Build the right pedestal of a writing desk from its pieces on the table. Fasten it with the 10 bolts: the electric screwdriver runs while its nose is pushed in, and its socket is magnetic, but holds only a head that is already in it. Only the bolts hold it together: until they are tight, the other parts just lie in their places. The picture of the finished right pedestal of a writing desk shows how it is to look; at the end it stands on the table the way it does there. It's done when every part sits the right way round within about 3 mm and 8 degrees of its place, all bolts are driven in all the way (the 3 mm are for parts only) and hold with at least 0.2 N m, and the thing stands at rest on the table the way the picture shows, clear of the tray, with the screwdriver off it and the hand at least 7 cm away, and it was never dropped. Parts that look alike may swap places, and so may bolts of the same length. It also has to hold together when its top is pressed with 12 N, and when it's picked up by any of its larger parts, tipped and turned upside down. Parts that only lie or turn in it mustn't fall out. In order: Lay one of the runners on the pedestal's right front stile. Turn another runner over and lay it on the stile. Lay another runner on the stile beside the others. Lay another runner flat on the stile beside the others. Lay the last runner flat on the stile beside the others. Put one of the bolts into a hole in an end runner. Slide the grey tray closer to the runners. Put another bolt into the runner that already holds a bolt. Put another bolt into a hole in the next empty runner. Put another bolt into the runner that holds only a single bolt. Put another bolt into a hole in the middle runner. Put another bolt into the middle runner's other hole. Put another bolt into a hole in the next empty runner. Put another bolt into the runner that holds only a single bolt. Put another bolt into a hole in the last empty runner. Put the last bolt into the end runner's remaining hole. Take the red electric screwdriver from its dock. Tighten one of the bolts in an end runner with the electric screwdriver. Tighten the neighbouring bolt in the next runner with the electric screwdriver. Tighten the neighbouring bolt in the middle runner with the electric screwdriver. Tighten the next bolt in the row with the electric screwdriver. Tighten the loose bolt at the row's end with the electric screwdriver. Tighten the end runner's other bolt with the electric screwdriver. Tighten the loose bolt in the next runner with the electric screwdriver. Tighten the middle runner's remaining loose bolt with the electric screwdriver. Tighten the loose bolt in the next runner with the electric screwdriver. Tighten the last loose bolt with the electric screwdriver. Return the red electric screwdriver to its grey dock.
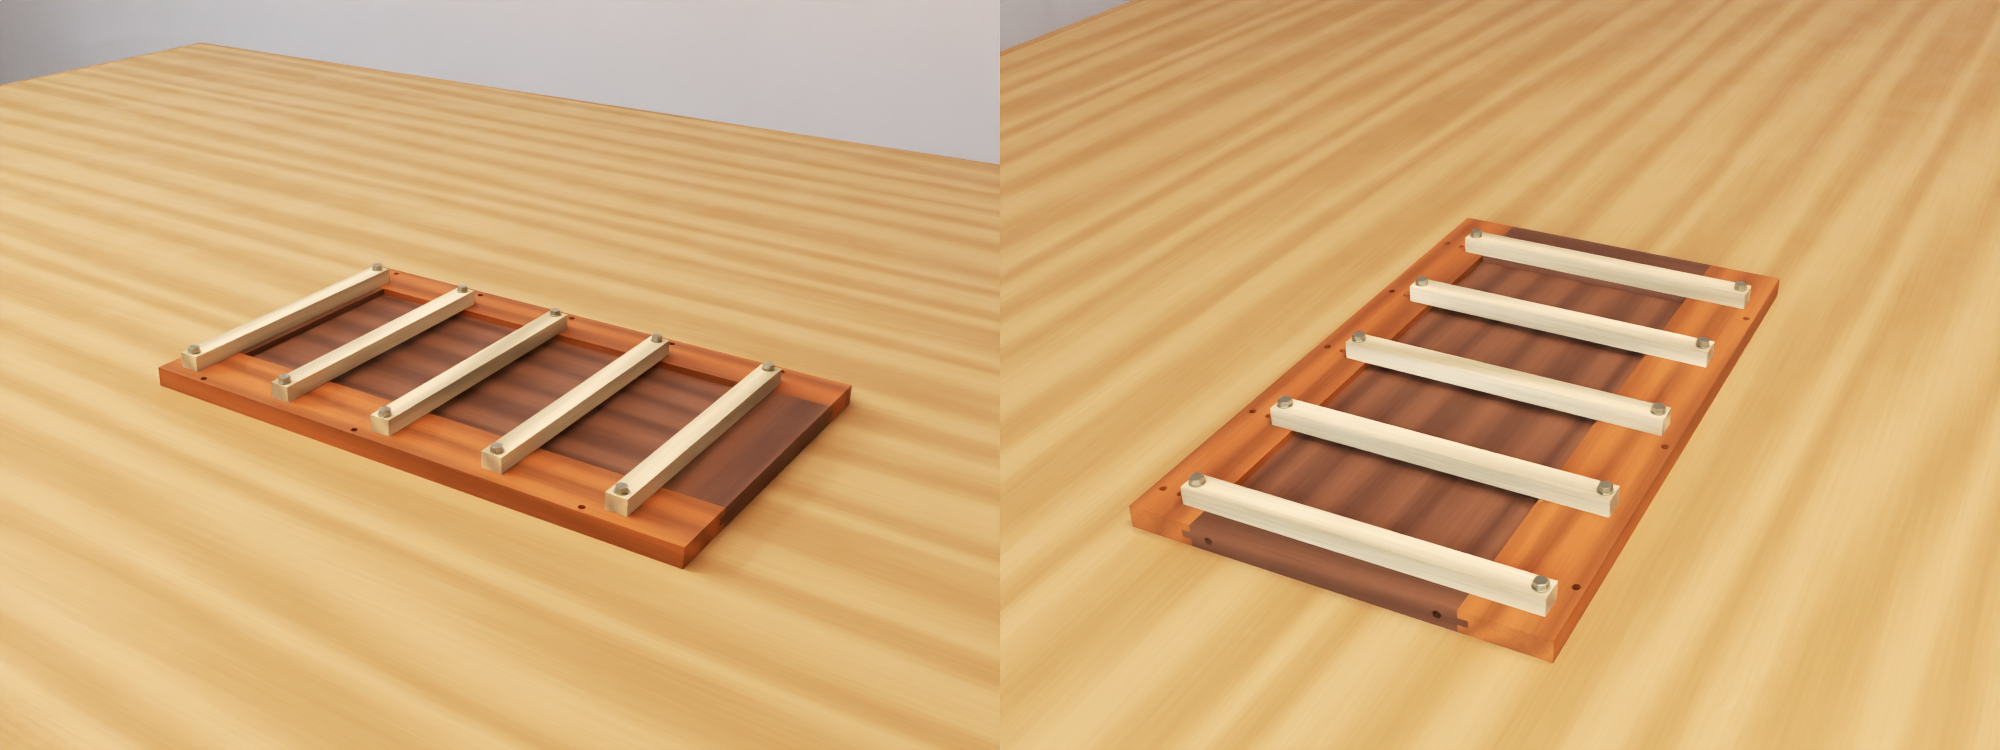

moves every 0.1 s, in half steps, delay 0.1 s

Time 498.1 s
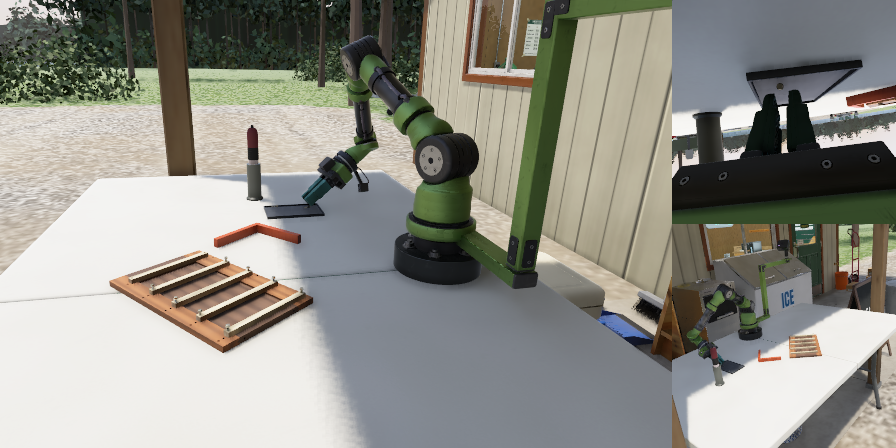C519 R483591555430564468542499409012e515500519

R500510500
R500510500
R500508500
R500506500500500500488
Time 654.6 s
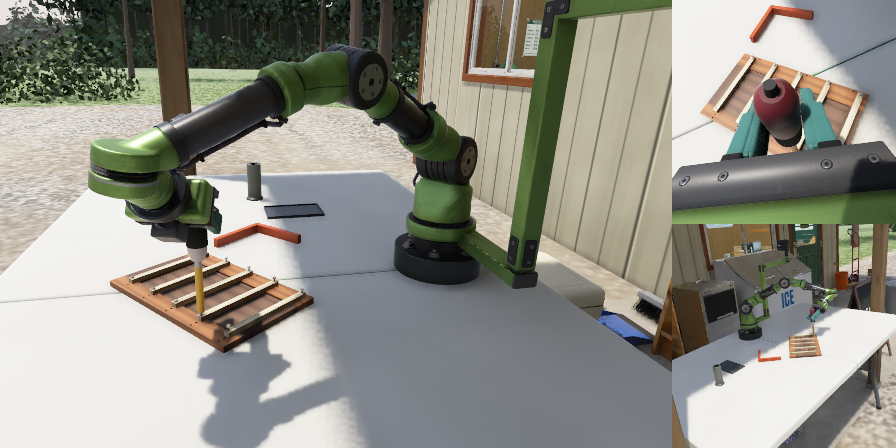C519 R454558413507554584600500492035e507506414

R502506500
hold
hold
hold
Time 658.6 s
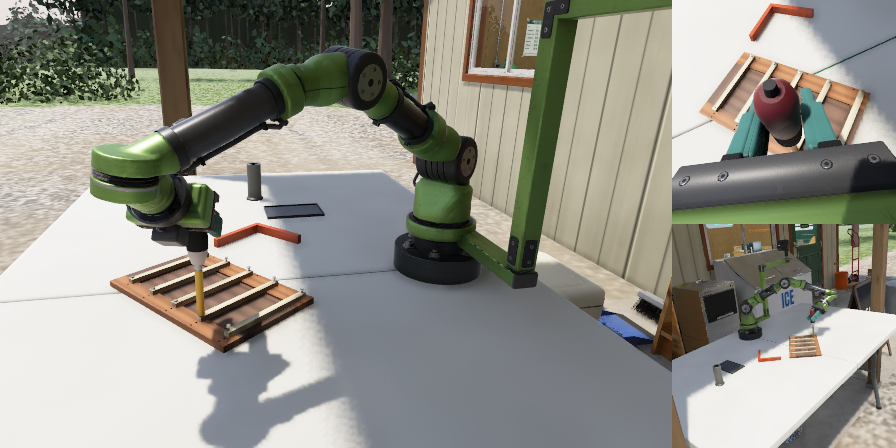C519 R454559413507554584600500492035e506506414

hold
R502506500
R502506500
hold
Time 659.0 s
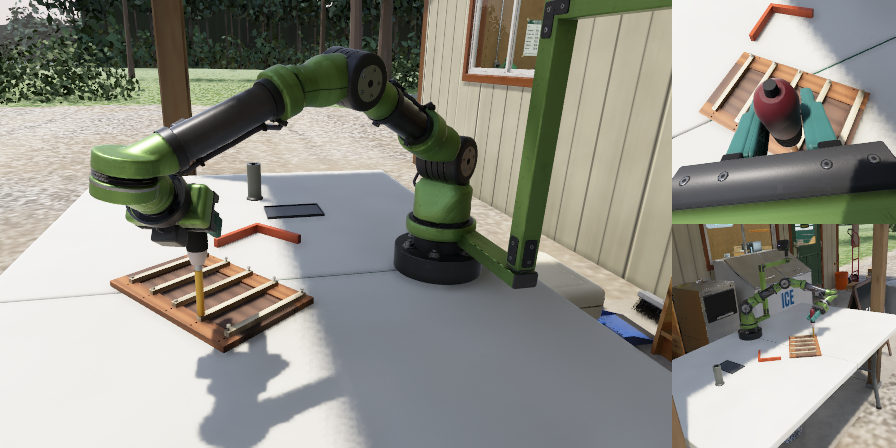C519 R454559413507554584600500492035e506507414

hold
hold
R502508500
hold
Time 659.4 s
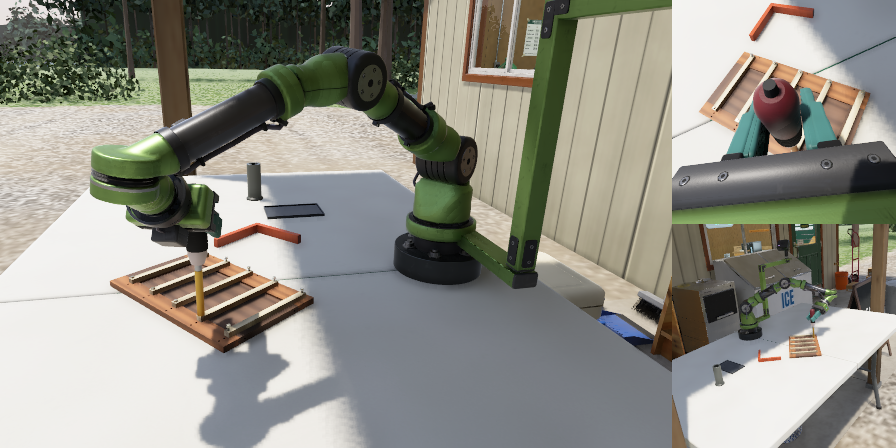C519 R454559413506554584600500493035e506506414

hold
R502506500
hold
hold
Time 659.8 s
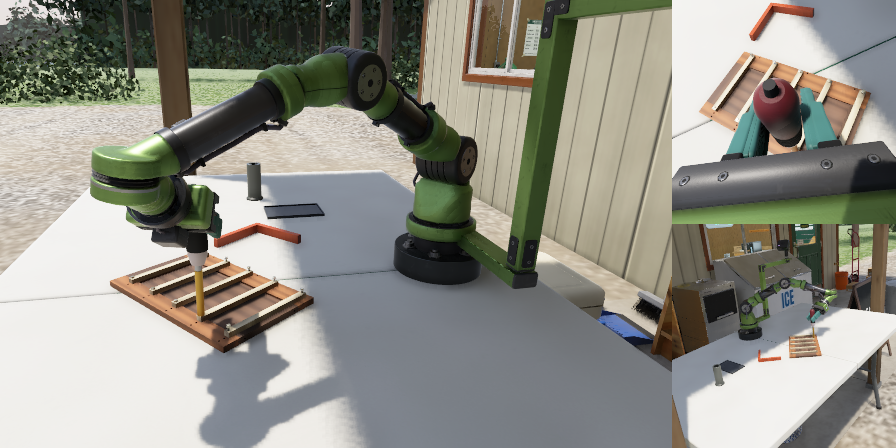C519 R454559413506554584600500492035e506507414

hold
hold
hold
hold
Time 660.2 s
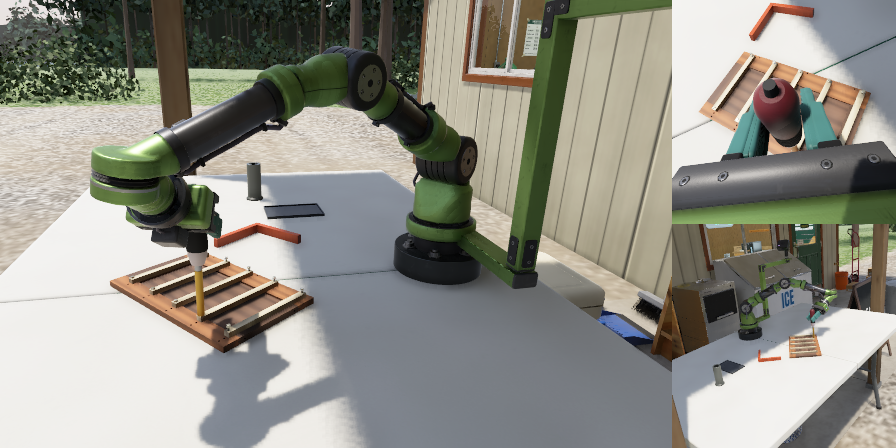C519 R454559413507554584600500492035e506507414

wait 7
Re545520450
hold
hold
hold
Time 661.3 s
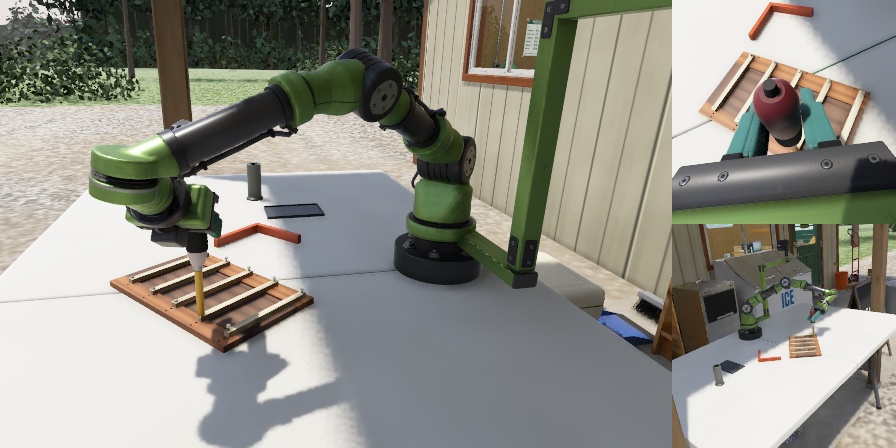C519 R454559413507554584600500492035e511508409

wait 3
R502504500
R502502500
R502500500
R502500500
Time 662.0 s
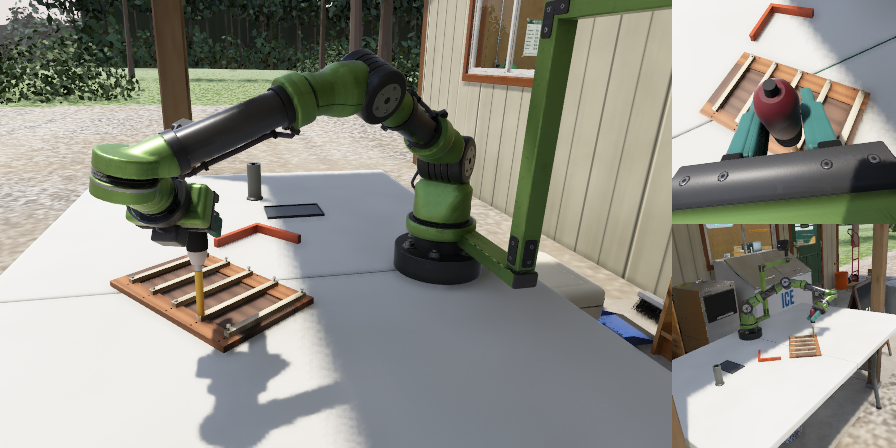C519 R454559413507554584600500492035e512509408

R502504500
R502510500
R502512500
R502510500
